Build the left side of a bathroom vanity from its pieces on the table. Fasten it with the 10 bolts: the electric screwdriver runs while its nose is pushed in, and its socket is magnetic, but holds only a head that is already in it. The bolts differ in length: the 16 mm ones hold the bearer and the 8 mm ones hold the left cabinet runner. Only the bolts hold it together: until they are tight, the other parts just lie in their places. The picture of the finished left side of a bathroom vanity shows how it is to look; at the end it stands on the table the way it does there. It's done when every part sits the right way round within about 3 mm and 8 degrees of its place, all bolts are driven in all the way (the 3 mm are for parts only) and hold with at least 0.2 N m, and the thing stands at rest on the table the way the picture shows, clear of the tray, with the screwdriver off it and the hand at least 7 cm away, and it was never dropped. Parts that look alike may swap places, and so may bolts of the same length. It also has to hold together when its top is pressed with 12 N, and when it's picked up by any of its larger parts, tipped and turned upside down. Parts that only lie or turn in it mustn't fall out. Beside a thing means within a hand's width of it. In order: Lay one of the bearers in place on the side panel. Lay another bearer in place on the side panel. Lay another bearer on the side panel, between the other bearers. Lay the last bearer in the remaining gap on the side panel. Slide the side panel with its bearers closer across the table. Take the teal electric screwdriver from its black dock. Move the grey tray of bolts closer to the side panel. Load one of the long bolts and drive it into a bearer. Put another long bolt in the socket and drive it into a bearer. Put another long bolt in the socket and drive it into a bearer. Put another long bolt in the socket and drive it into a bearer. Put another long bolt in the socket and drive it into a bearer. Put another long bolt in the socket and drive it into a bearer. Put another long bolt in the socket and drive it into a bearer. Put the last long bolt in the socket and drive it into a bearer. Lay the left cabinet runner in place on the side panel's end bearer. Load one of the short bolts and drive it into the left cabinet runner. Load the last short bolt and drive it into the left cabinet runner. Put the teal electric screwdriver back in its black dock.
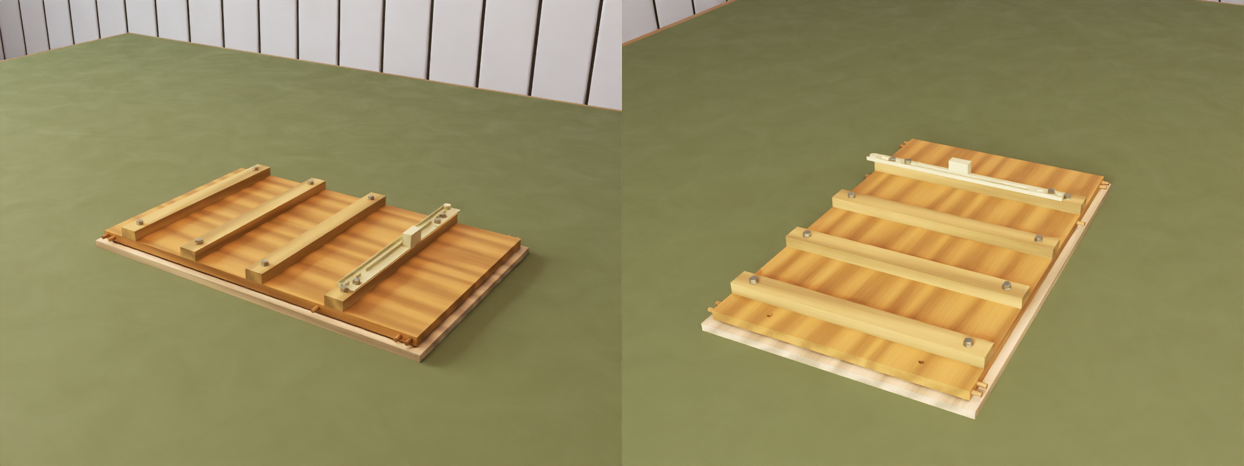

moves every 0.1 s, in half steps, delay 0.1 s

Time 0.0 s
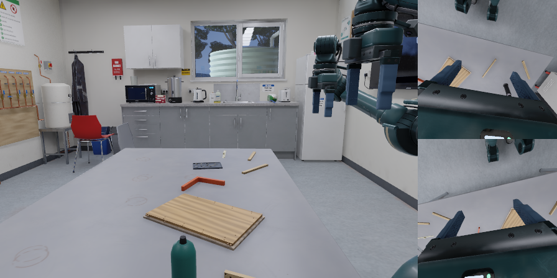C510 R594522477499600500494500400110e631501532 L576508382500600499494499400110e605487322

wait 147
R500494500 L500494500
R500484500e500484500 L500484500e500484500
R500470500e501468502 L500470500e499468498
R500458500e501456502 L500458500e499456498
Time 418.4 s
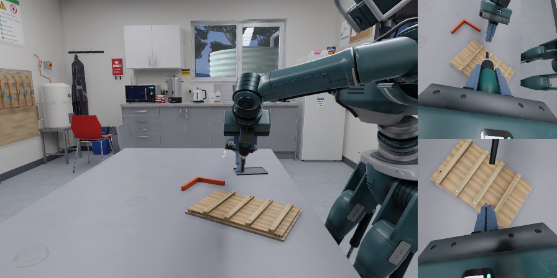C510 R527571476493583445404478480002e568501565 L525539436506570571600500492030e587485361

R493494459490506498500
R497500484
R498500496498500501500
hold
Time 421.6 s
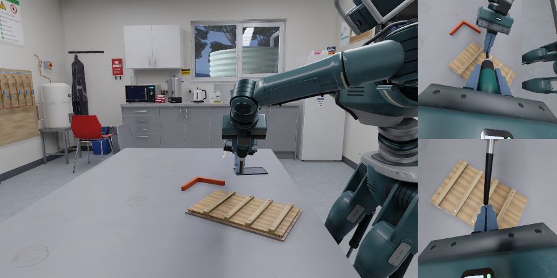C510 R526570468492580440403479485002e567503562 L524542441506570571600499492030e584485363

R501500497497518484500e499494494 L503502503
R503500497498526475500 L502502504e498500501
R504500498499528472500 L502502504
R504500498497522479500 L500504504
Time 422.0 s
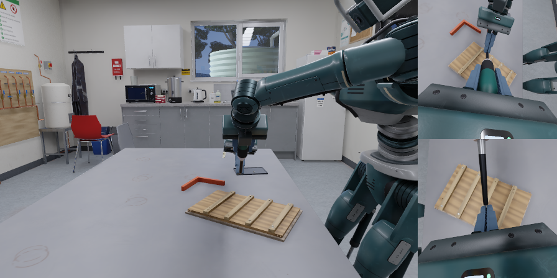C510 R527570468494580441400492499002e567502561 L525542441505570571600500493030e584485363

R501496497498510490500 L499502507
R501498497 L501506508
L501508508
R500496496498500501500 L502508510
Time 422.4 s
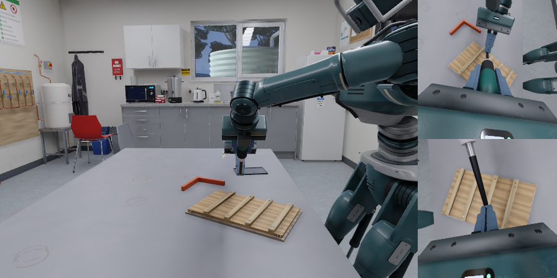C510 R527571468496581441400500506002e567502561 L524543442506570571600500493030e583486364

L502506510
hold
L503500501
L504496498
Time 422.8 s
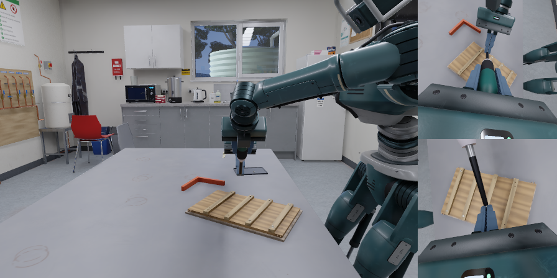C510 R527571469496581441400500507002e567502561 L524543443506570571600499493030e583486364

L504496498
L503498501
hold
hold
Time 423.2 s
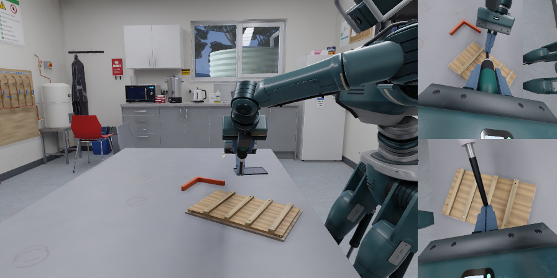C510 R527570468496580440400500506000e567502561 L524543442505570571600500493030e584485363

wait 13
R499500498500500500514
R499500498500500500513
R501498497 L501498502
hold
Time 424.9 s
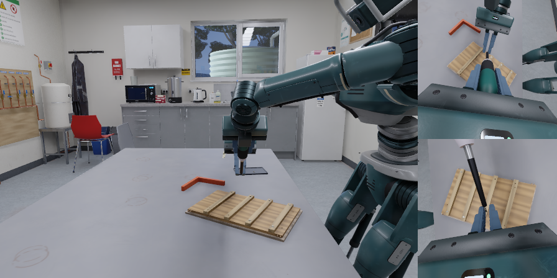C510 R527570468496580441400500507013e567502561 L525543442506570571600499492030e583485364

hold
hold
L498498496
L499492492
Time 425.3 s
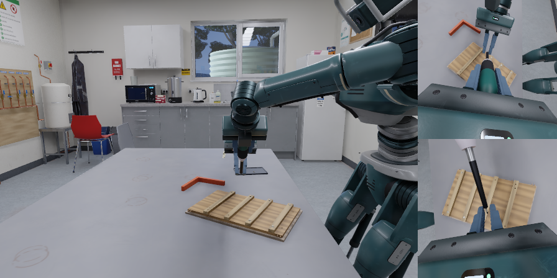C510 R527570468496580440400500506013e567502561 L525543442506570571600499492030e584486363

L498486486
L497480479496500502500
R502500504 L496478476492500501500
R502500519 L493486484481500502500
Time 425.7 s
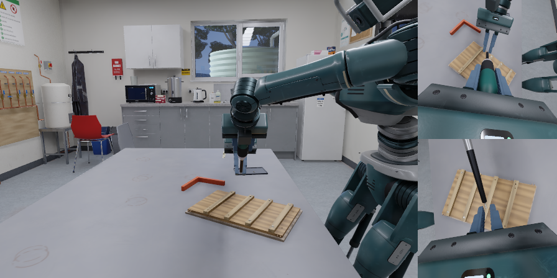C510 R527570468496580440400500506013e567502561 L524540439505572570600500492030e585484362

R503502536500500500494 L485496496468500501500
R504504559505498502500 L480504504458500503500
R505506581511496504500 L476506506453500503500
R506508593521494508500 L478508505451500504500
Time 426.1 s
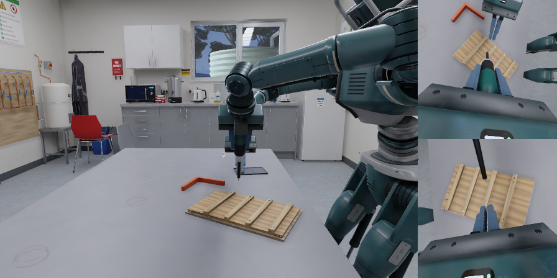C510 R528571478495582443400498506005e570501570 L521540437504587549600499492030e578476370

R507514600528490509500e516460541 L476508506451500504500e456450565
R506516602533488510500 L477508503452500506500
R507516606534488509500 L479510503456500504500
R508514602534488509500 L484518503469500503500
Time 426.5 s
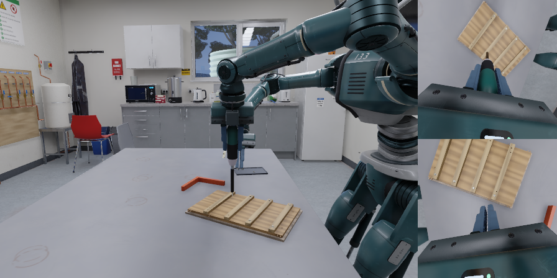C510 R529574500492592461400491497005e574493579 L516542438501599514600500493030e569467384

R506512598534488509500 L487528501481500502500
R508514597536488508500 L495528498489500500500
R510516598536488506500 L500520500
R510514603535488504500e514476518 L503508501
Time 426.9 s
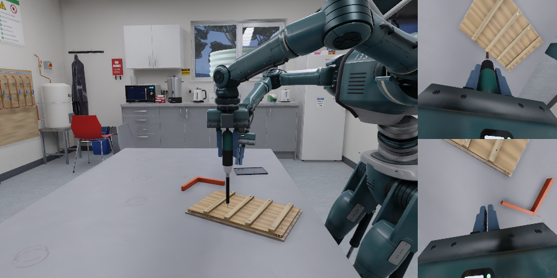C510 R530577522489598485402486485005e578488584 L513548438501600500600499493030e566468389

R508512603535488504500 L503502501e499500498
R508508602535486504500e518492521
R507508600537486504500e523510527 Le500496500
R509510605536488502500e524518529
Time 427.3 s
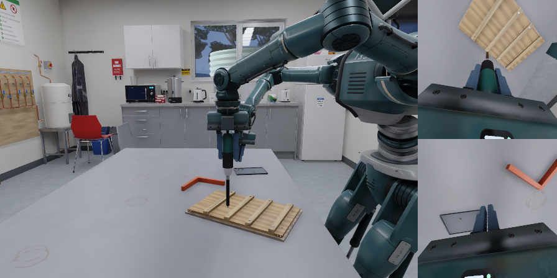C510 R532579544485598509405488472005e582486589 L514549438501600500600499493030e566469389

R503506606536488502500e525512526
R506514602535488500500 Le500504500
R504516588530490500500e519522518
R502524565522494501500 Le500494500
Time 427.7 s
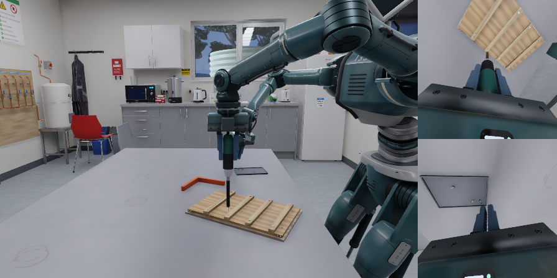C510 R533581566483593533408496461005e586488594 L514549438501600500600499493030e566469389

R506540539513496499500e502532499
R498534516507498501500
R503532503
R501514497
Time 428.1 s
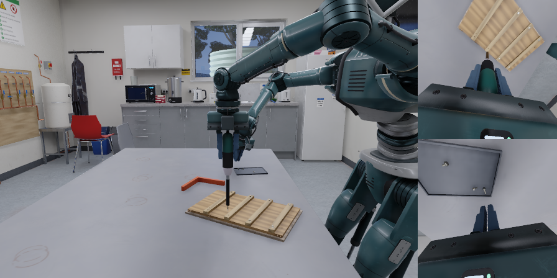C510 R534589574482590541409500459005e586494593 L514549438501600500600499493030e565468389

hold
R500500500
hold
hold
hold
